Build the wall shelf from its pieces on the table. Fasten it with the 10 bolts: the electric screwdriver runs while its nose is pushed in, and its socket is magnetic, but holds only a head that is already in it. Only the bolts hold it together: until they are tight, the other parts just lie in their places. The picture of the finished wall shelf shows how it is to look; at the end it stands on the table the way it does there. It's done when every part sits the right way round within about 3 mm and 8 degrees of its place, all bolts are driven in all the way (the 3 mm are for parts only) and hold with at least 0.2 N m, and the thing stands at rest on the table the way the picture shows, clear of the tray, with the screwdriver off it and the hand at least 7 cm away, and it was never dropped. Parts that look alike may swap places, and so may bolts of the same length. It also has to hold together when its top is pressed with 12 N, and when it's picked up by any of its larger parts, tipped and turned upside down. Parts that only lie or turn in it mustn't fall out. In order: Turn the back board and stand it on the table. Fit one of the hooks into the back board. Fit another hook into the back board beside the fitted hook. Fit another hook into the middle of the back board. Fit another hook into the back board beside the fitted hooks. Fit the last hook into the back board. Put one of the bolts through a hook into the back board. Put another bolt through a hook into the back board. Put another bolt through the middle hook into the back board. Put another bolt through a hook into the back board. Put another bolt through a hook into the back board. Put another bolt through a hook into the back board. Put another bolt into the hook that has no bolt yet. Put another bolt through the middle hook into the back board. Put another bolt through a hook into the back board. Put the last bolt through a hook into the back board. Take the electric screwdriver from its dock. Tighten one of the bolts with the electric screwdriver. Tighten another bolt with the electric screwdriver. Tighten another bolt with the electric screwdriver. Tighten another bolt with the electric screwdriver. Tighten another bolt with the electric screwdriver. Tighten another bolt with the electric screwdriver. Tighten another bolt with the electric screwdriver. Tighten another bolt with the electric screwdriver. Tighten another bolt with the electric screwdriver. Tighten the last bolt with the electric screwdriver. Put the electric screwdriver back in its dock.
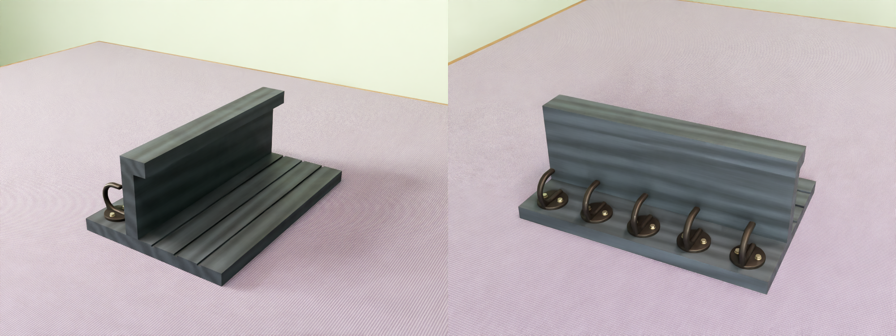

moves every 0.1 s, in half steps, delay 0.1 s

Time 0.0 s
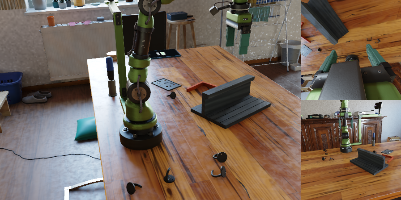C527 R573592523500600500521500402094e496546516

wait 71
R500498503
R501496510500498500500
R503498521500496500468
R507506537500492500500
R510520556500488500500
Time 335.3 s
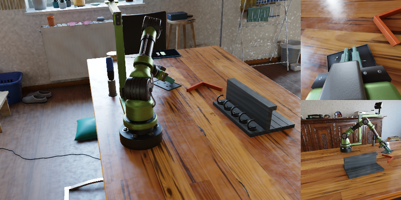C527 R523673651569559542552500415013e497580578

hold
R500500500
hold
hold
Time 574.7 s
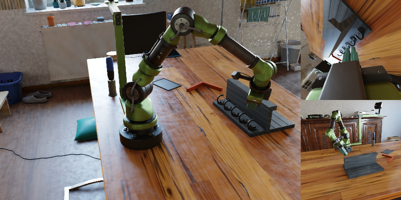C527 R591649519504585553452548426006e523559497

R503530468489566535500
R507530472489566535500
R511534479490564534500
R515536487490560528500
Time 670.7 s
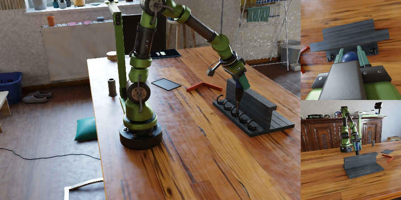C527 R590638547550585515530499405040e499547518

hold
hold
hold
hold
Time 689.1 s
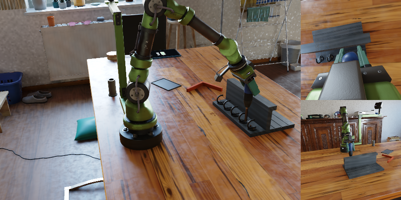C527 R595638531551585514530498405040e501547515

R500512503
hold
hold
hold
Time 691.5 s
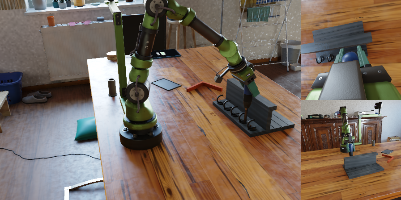C527 R595639532550585515530499405040e502547515

hold
hold
hold
R500508500
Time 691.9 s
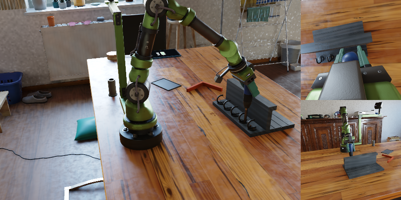C527 R595639532550585515530499405040e502547515

hold
hold
hold
hold
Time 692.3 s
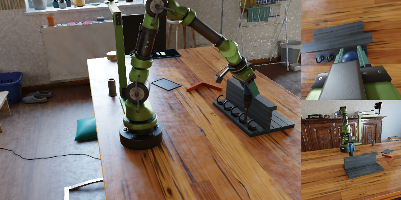C527 R595639532550585516531499405040e502548515

R500508500
hold
hold
hold
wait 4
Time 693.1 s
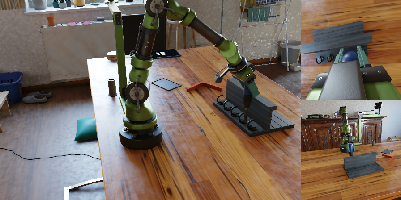C527 R595639532550585515530499405040e502548515

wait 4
R500502500
R500486500
R499474499
R500474494
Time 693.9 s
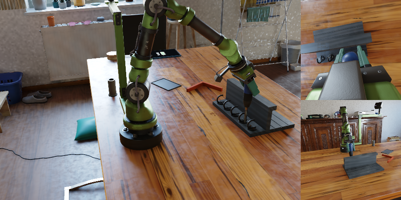C527 R595638532551585515530499405040e501547515

R505480485
R510486469
R512490457
R510498458
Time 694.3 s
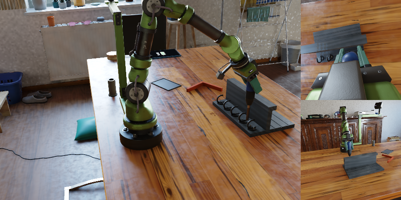C527 R597634527551585515530499405040e500547514

R507502469499500499500
hold
R502500496
hold
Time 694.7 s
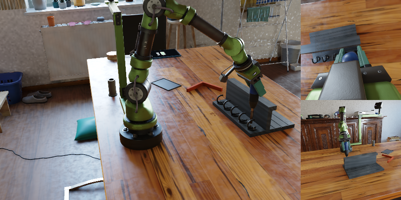C527 R598634522551585515530499405040e501547513

hold
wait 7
R500502500
R499506501
R499508501
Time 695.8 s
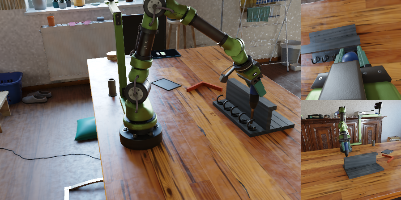C527 R598635522551585515530499405040e501547513

R500508500
R499506499
R499506499e503502492
R500504500
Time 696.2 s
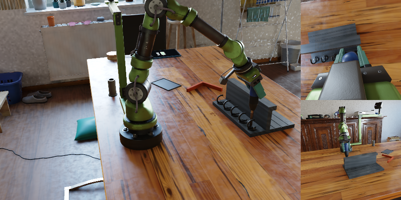C527 R598637522551585515530499405040e502548513

R500504500
R500506503
hold
R500508503
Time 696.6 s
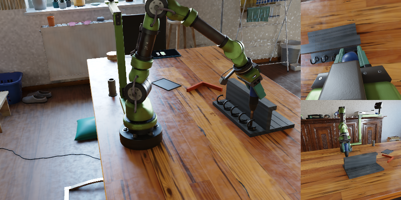C527 R598637522551585515530498405040e502548512

hold
R500510503
R499514501
hold
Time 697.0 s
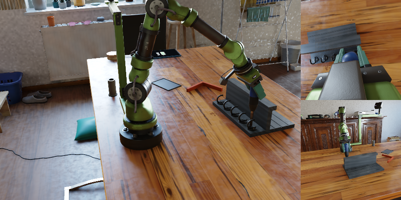C527 R598638522551585515530498405040e503548512

hold
R500508500
hold
hold
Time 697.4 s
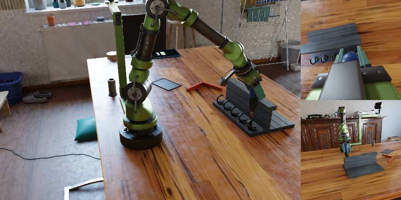C527 R598638522551585515530499405040e503548511

hold
R500508500
hold
R500508500
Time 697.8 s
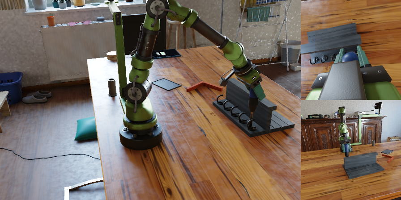C527 R598638522551585515530499405040e503548511

hold
R500508500
hold
R500508500
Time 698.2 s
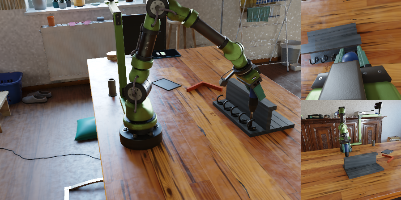C527 R598639522551585515530499405040e503548511

hold
R500508500
hold
R500510500
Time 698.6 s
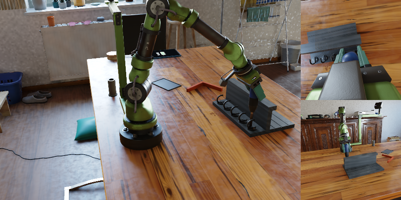C527 R598639522551585515530499405040e503548511

hold
hold
hold
hold
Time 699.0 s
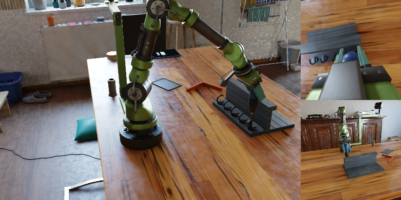C527 R598639522551585515530499405040e503548511

hold
hold
hold
hold
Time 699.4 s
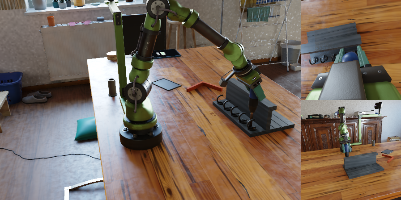C527 R598639522551585515530499405040e503548511

R500508500
hold
R500508500
hold
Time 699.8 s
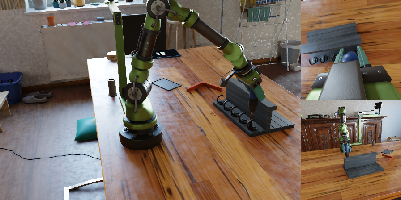C527 R598639522551585515530499405040e504548511

hold
hold
hold
R500508500
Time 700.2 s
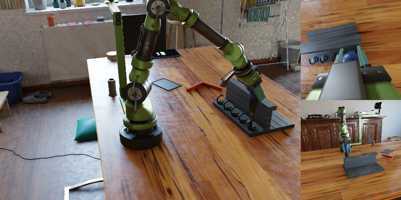C527 R598639522551585515531499405040e504548511

hold
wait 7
R500496500
R500480500
R500474500
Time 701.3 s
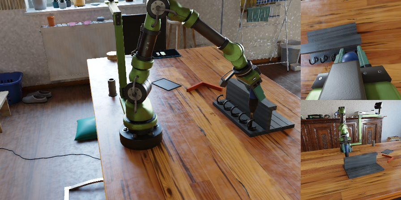C527 R598639522551585515530499405040e503548511

R500470500
R500466500
R501454499
R505454493
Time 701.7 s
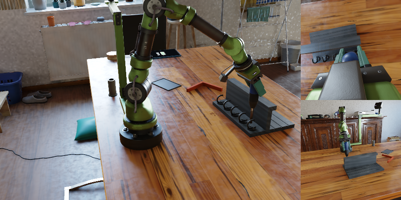C527 R598633522551585515530499405040e500547512

R505464487
R507482480
R508498476
R508516479
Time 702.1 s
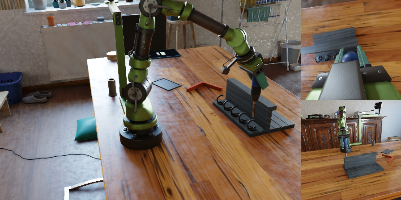C527 R599626520551585515530499405040e498547512

R503532486
R499538496
R497532500
R499520501
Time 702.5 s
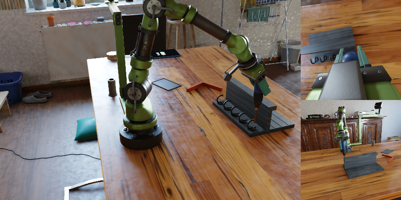C527 R600632517551585515530499405040e501547511

hold
R500500500
hold
hold
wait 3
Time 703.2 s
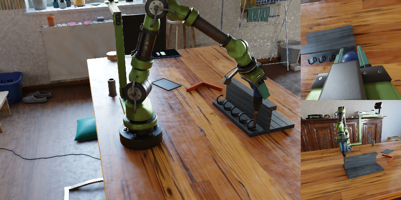C527 R600635517551585515530499405040e503548511

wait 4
R497502500
R497506500
R499508501
R500508500
R499506501
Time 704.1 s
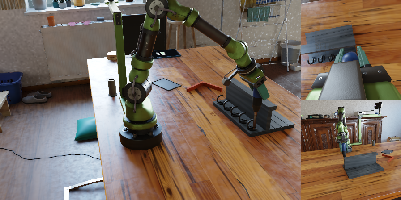C527 R600636517551585515530498405040e503548510

R497504500
R499506501
R500510500
R500512500
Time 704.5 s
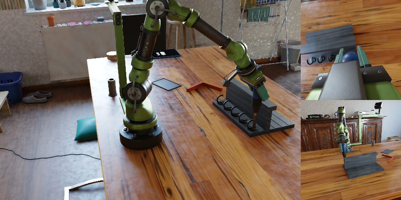C527 R599637517551584515530498405040e503548510

R500514500
hold
hold
R498512504
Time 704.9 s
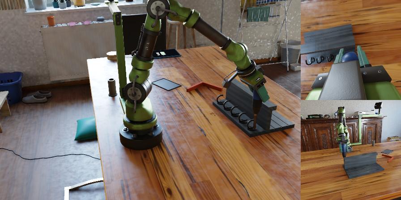C527 R599638517551585514530498405040e504548510

hold
hold
R500510500
hold
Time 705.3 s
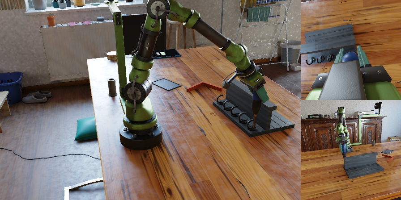C527 R599638517551584515530499405040e504548510

hold
hold
hold
hold
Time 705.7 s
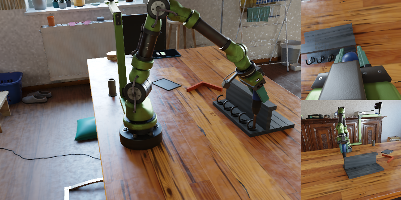C527 R599638517551585515530498405040e504548510

hold
hold
hold
hold
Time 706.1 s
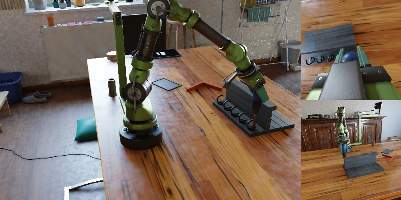C527 R599639517551585515531498405040e504548510

hold
R500508500
hold
R500508500
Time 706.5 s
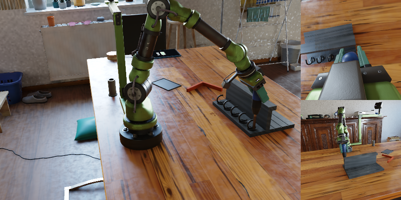C527 R599639517551585515531498405040e504548510

hold
R500510500
hold
hold
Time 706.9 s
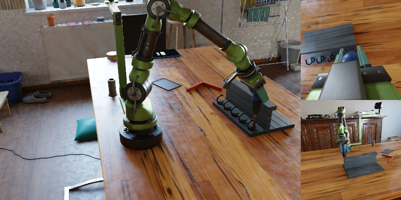C527 R599639517551585515531499405040e504548510

hold
hold
hold
hold
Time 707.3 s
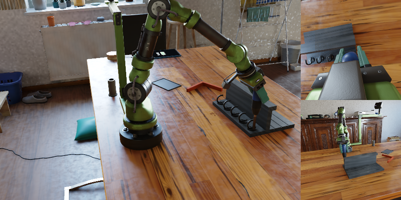C527 R599639517551585515531499405040e505548510

R497508500
hold
R499508501
hold
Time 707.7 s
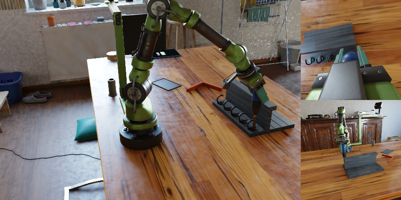C527 R599639517552584515530498405040e504548510

hold
R500508500
hold
hold
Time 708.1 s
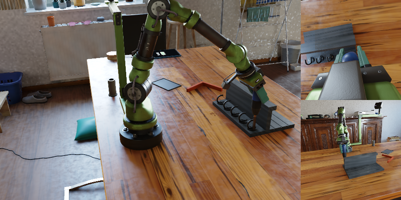C527 R599639517551585515531498405040e505548510

hold
hold
hold
hold
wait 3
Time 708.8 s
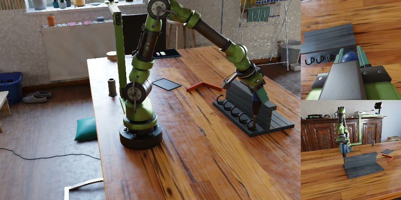C527 R599639517551585515531498405040e505548510

hold
hold
hold
hold
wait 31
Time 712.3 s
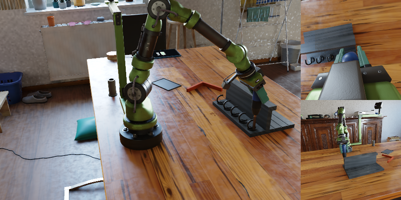C527 R599639517551585515530498405040e505548510

hold
hold
hold
hold
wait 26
